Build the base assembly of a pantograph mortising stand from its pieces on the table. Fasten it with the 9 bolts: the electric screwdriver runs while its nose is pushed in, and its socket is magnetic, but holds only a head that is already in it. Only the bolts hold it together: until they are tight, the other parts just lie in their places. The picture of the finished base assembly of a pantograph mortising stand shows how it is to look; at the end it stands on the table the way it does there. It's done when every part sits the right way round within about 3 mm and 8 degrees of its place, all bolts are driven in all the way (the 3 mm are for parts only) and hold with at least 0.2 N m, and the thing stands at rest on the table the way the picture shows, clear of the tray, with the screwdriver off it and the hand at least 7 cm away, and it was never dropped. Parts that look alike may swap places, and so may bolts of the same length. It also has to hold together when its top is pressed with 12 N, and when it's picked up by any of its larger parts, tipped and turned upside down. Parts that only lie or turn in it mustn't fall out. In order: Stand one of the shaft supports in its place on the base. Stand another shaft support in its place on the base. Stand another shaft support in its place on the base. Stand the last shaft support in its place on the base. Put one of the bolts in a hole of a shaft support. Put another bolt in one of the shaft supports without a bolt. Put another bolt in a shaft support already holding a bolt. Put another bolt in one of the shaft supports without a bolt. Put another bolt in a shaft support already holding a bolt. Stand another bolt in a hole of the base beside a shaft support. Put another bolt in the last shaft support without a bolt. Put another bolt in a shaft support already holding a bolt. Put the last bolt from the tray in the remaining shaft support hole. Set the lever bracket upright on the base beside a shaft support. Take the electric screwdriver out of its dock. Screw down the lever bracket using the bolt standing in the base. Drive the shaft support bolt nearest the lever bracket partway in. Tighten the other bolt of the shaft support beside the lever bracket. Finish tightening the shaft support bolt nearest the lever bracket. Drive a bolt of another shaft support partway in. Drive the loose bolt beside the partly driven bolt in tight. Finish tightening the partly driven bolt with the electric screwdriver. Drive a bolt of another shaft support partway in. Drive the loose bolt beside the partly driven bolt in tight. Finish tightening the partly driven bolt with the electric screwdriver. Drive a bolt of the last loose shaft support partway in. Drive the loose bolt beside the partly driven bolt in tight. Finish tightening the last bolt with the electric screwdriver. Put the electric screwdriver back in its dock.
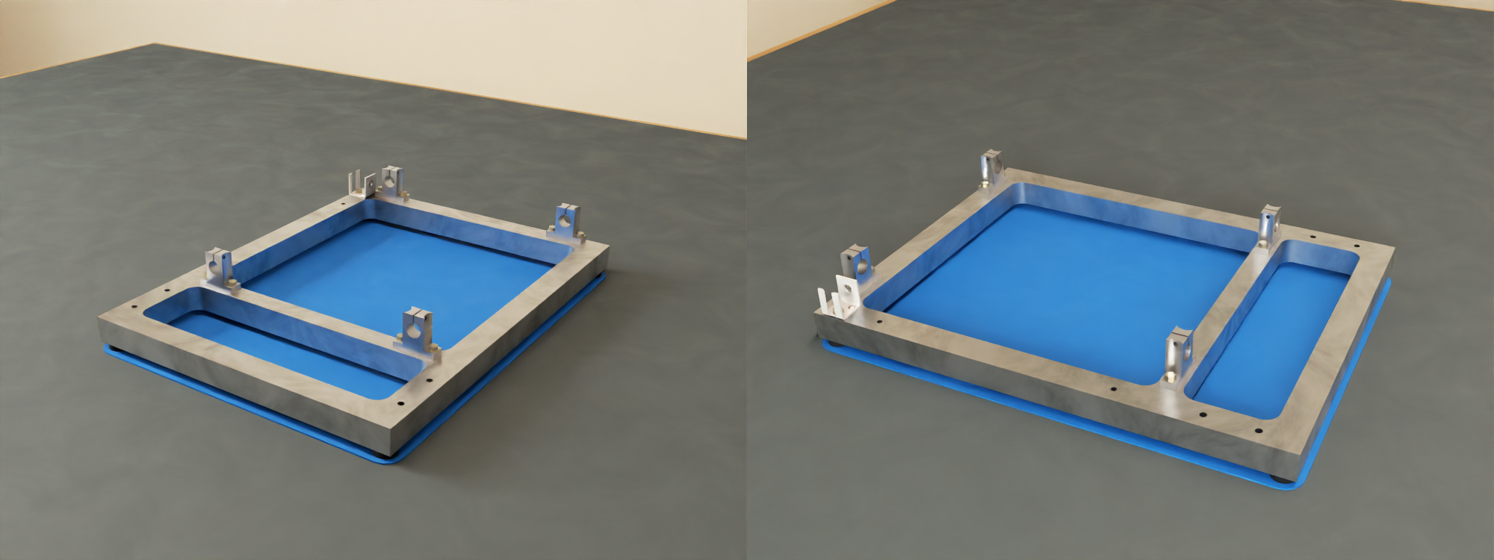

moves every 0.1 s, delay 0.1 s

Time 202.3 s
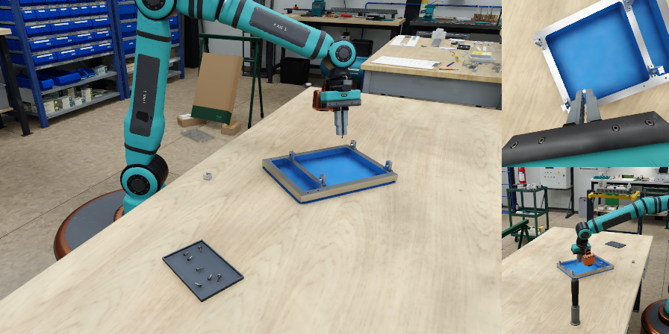C527 R571613527509594466404500472006

R521519530493490497500
R511522518496494497500
R504521508
R501516502
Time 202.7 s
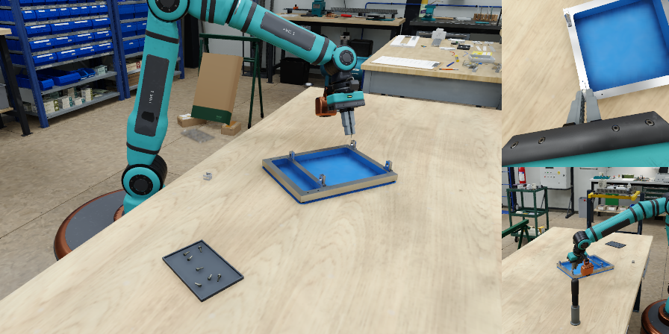C527 R578619536516590460408500462006

R499509500
hold
hold
hold
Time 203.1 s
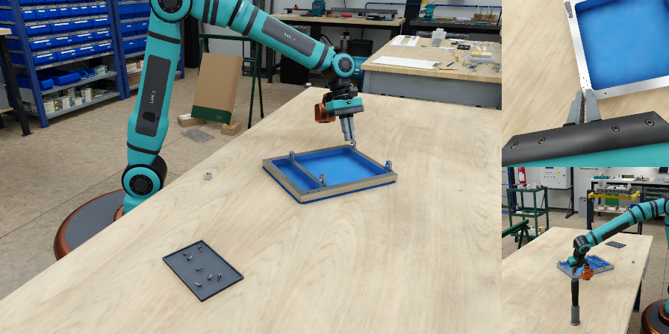C527 R578623537517590460408500461006

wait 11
R499500498
R498502497
hold
R499502498
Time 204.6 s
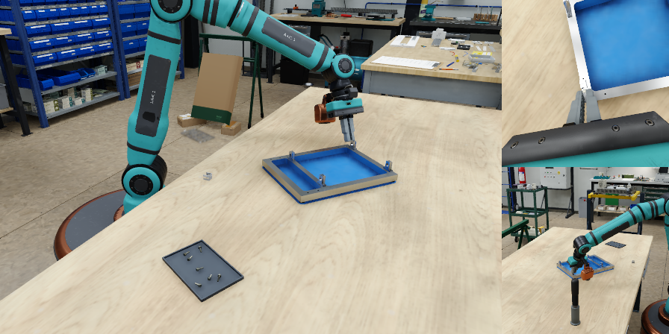C527 R578624536517590460408500461006

hold
R499500500
R499500500
hold
R499500500
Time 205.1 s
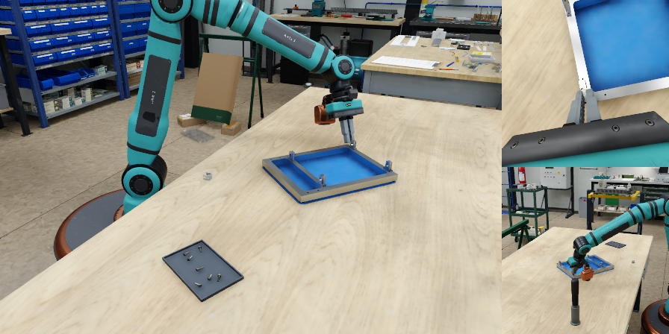C527 R578624536517590460408500461006

hold
R499500500
R499500500
hold
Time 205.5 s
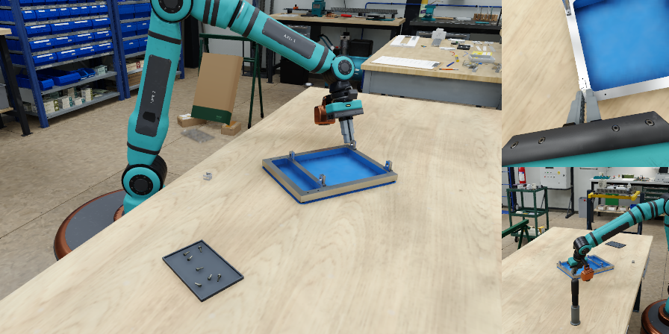C527 R578625536517590460408500461006

R499500499
R499501499
hold
R499501499
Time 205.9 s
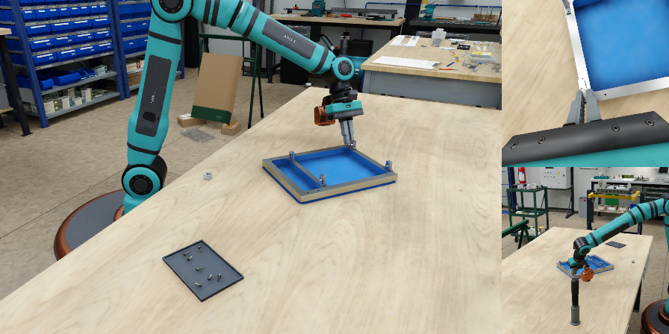C527 R578625536517590460408500461006

R499501499
hold
R499500499
hold
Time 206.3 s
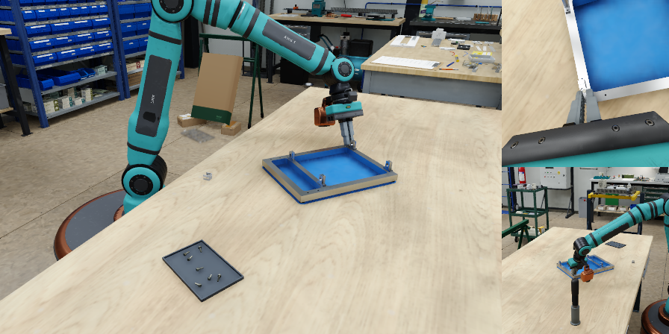C527 R578626536517590460408500461006

hold
hold
hold
R499499499500500500515
R499499499500500500504
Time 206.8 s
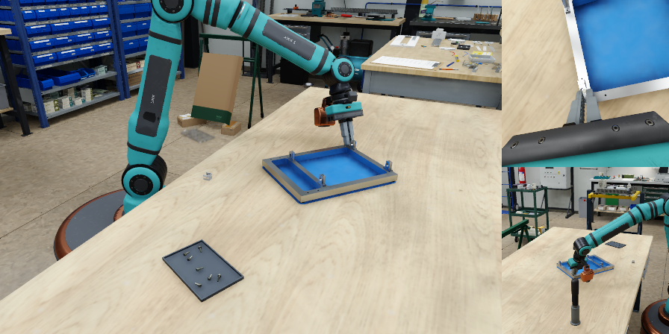C527 R578626536517590460408500461017

hold
hold
R499498500
hold
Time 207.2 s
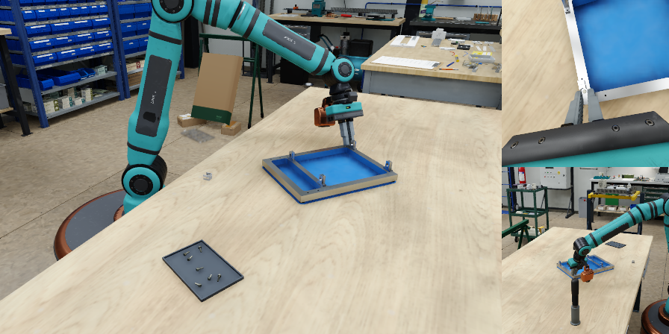C527 R578626536517590460408500461010

hold
hold
hold
hold
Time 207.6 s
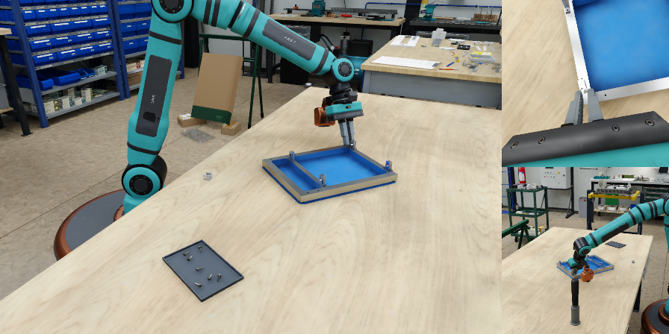C527 R578626536517590460408500461010

hold
hold
hold
hold
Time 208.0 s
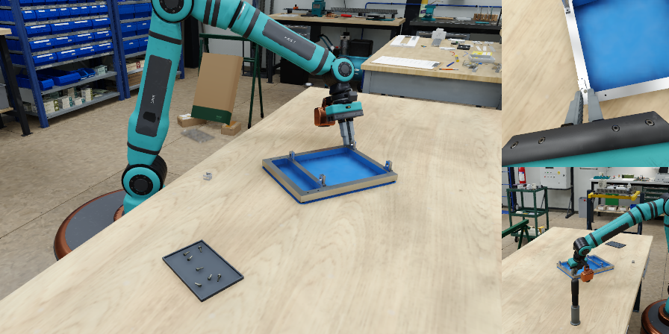C527 R578626536517590460408500461010

hold
hold
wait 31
R499497499
R499492500
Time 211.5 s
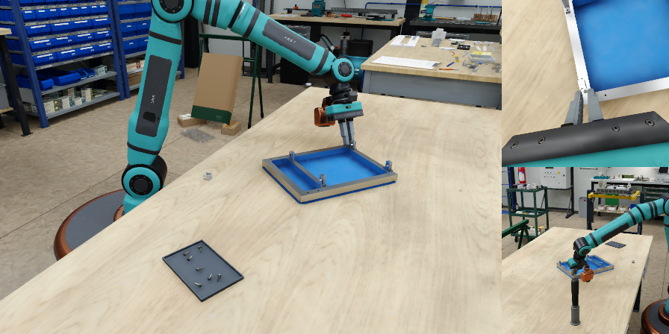C527 R578626536517590460408500461010

R498485499
R497479497501501501500
R491476489503503501500
R482478477506506502500
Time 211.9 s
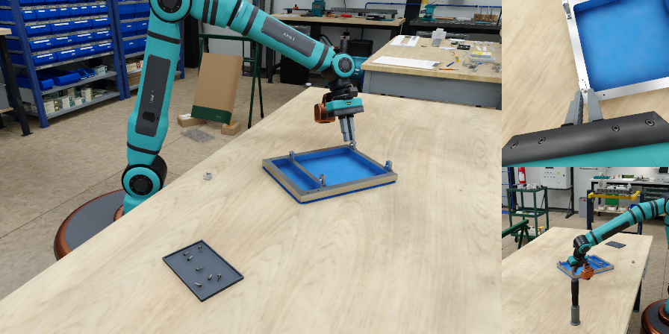C527 R577621535516590460408500462010

R472482464510509503505
R465487452513512504500
R461491446515514505497
R459493443516515505500
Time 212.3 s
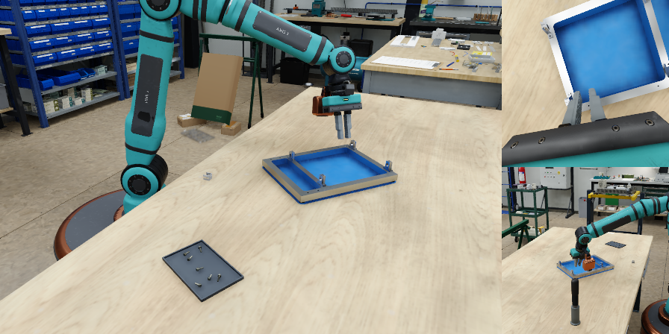C527 R568616522509595471404500473012

R458494442516515504500
R458496442516515503500
R458497443516515502500
R458499445516515501500
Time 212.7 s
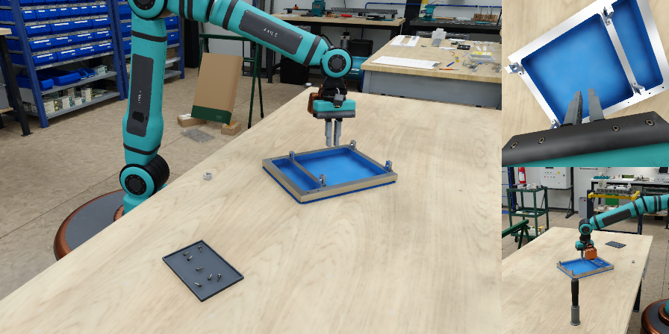C527 R556615505502599486401500488012

R458499445516515501500
R458498445515515500500
R458497445515515500500
R458497445515515499500
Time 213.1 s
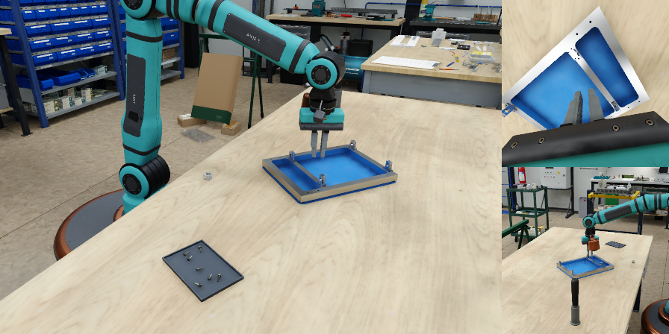C527 R541615485501600506400500507012

R458497445516515498500
R457498445515515498500
R457500445515514497500
R458501445515514497500
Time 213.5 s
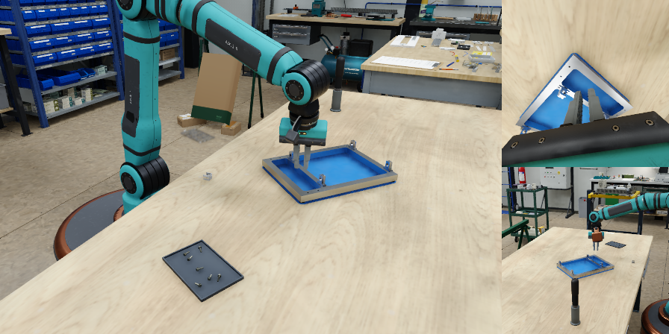C527 R529615469505597522402500522012

R459501445515514496500
R459501446515515495500
R458500447514515494500
R458501448514515494500
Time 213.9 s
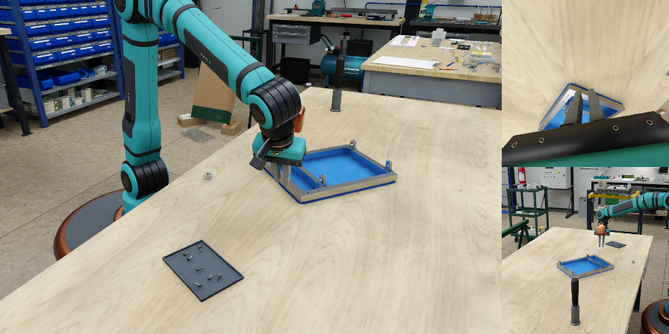C527 R515615452515592537407500537012

R458502448514515494500
R459503447514514493500
R459504446513514492500
R458504446513514491500
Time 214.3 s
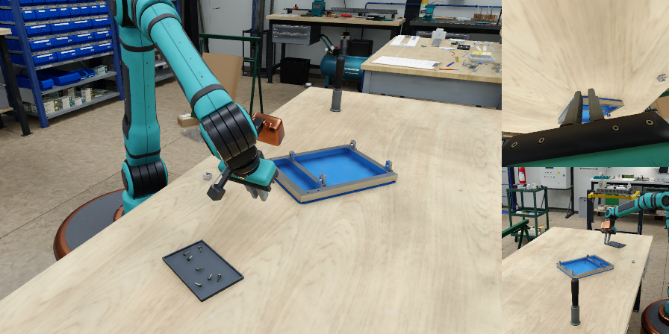C527 R500616432531582549416500554012

R457504446513515491500
R457503445512515490500
R458502445512515490500
R459502447511514490500
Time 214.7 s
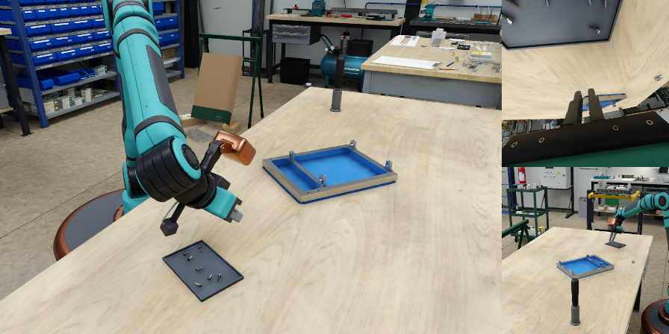C527 R488618416546571553425500566012

R463501452510513490500
R468502459508511491500
R475501467506509493500
R482500477504507495500
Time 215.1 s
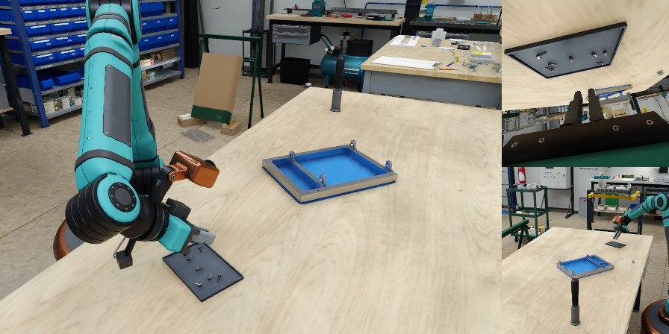C527 R476619400561560553435500576012

R489499485503505496500
hold
R498499497500501499500
hold
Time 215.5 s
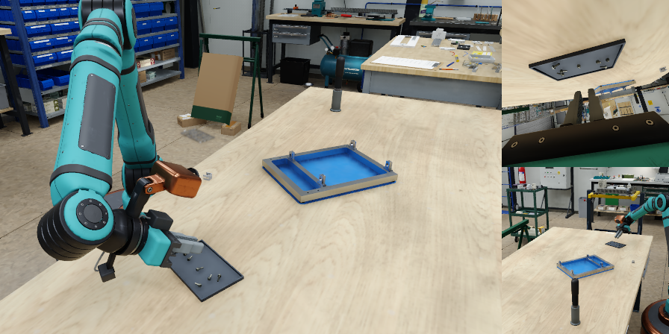C527 R473619395566555551439500579012

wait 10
R499499501
R499503501
R500508501
R500513501
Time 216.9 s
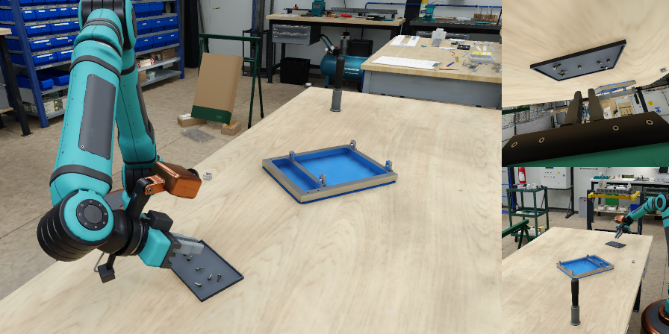C527 R473619395566555551439500579012

R501516501
R500520501
R500521502
R500518501
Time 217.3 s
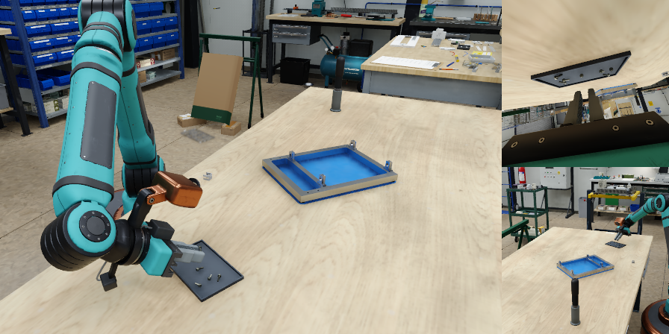C527 R473626395566555551439500579012

R500512501
R500507501
R499505501
hold
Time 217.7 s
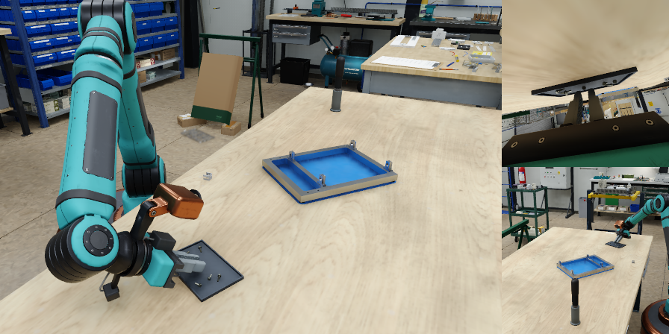C527 R473630395566555551439500579012

hold
hold
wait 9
R500498501500499500488
hold
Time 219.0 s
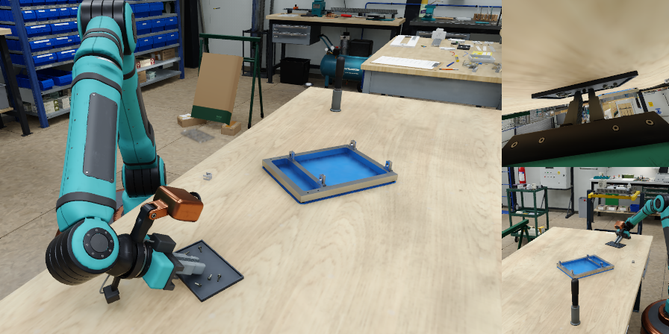C527 R473631395566555551439500579012

hold
R500499501500500500500
R499496501
R499492501
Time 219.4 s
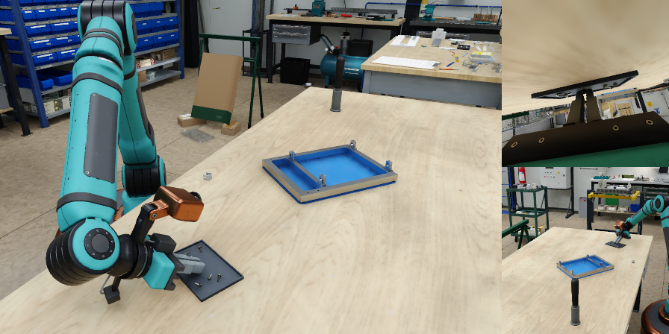C527 R473631395565555552438499579006

R502485503
R508477507498498502500
R517473515496495504500
R528472525494491507500
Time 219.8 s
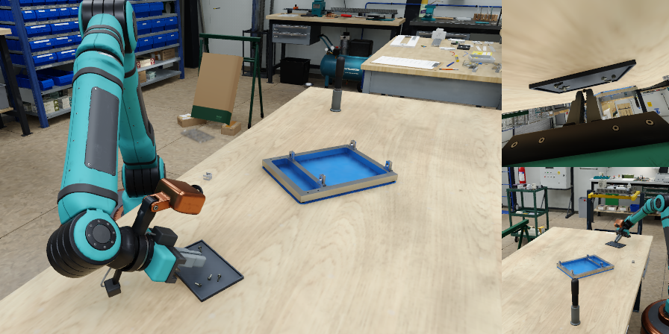C527 R474626396564556552438500578006

R537475534492487509500
R544479541490485510500
R548482544488483510500
R549484545488483510500
